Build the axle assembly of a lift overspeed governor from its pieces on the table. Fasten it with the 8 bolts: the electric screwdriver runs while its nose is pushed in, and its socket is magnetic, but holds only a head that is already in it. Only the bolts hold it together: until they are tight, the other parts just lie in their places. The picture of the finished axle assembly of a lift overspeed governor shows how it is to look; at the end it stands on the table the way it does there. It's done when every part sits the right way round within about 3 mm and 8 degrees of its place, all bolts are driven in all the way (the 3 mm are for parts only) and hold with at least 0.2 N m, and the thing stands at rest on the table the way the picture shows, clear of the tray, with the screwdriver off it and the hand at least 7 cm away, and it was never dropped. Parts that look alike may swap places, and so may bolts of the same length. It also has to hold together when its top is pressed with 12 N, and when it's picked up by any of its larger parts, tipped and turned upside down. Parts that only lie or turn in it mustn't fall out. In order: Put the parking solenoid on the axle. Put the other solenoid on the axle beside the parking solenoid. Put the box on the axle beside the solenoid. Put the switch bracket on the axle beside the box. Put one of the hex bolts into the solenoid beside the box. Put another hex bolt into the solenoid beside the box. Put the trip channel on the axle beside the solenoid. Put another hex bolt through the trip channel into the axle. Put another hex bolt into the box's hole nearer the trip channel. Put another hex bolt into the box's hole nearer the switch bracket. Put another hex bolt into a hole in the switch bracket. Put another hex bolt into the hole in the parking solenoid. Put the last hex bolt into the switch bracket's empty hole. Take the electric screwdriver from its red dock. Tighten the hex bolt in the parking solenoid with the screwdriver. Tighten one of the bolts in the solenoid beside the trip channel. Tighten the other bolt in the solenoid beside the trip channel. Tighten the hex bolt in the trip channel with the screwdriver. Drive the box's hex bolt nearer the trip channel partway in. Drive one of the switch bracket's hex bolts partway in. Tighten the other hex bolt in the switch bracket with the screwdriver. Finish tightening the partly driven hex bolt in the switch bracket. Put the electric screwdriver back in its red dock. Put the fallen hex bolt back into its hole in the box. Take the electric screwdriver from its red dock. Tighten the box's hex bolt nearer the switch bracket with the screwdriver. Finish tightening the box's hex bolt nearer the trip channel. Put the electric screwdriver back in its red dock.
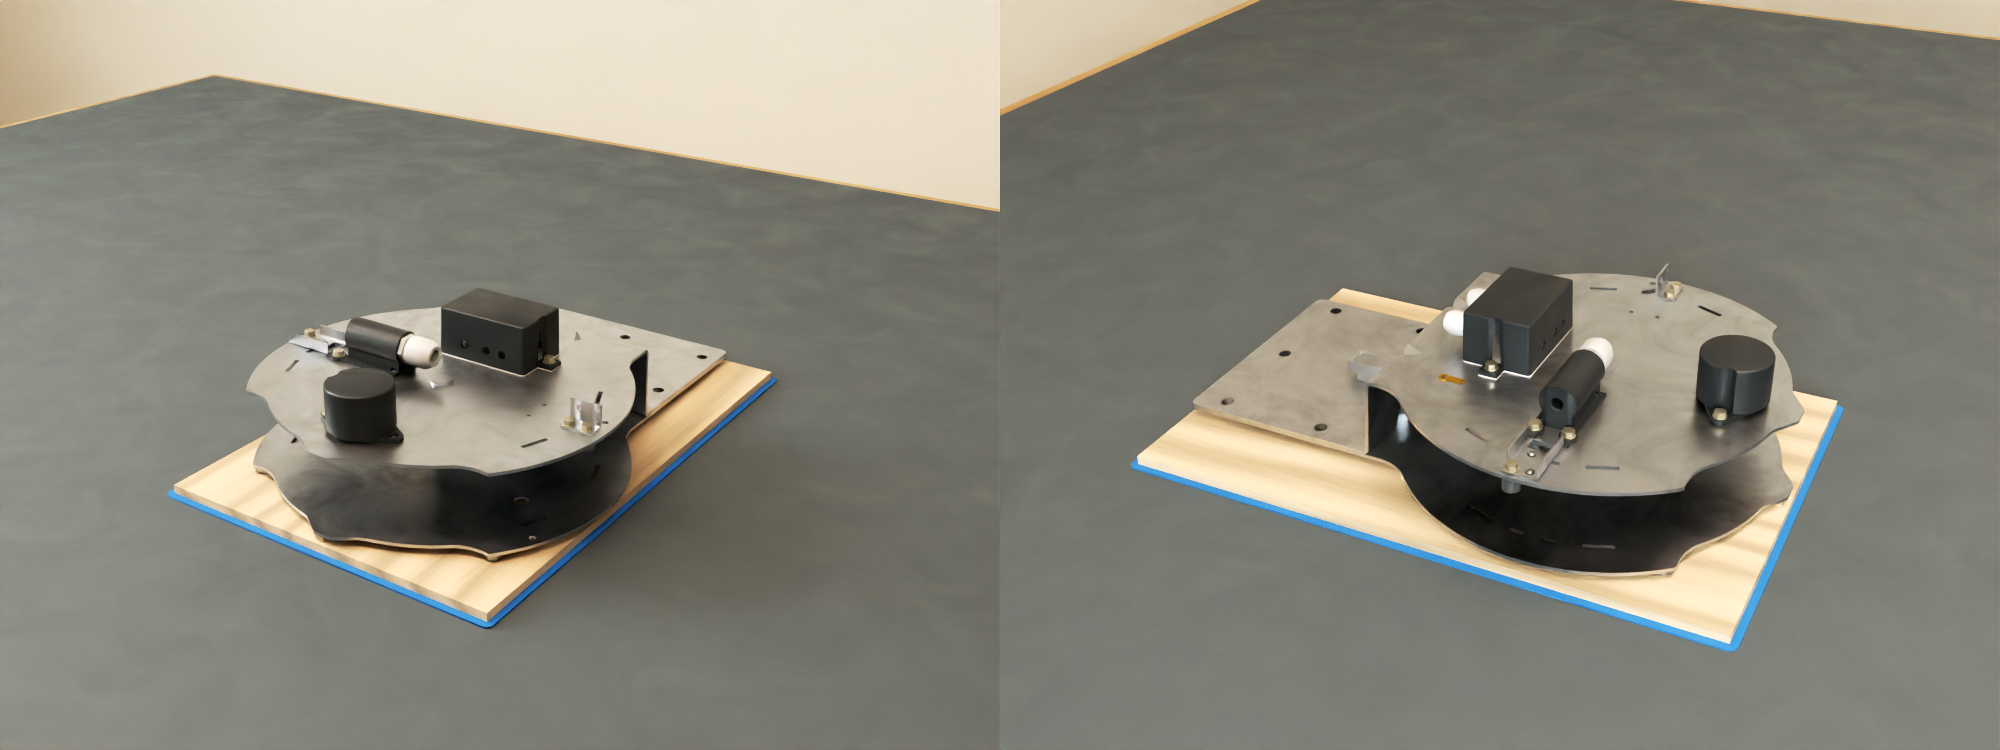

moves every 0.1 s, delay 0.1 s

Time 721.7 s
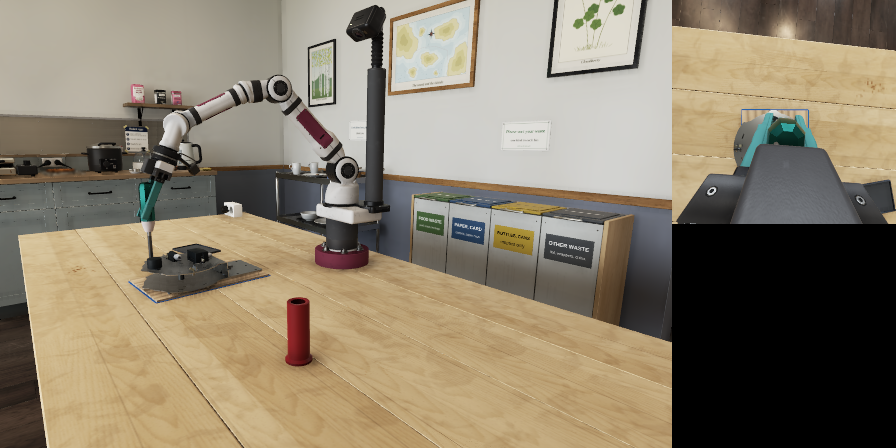C510 R379545511468591475439500579031

R500503500
hold
hold
hold
hold
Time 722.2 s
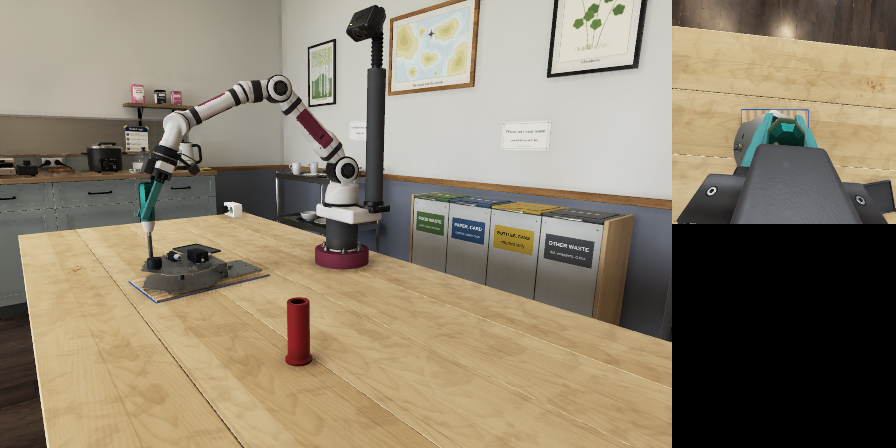C510 R379545511468591475439500579031

hold
hold
hold
hold
hold
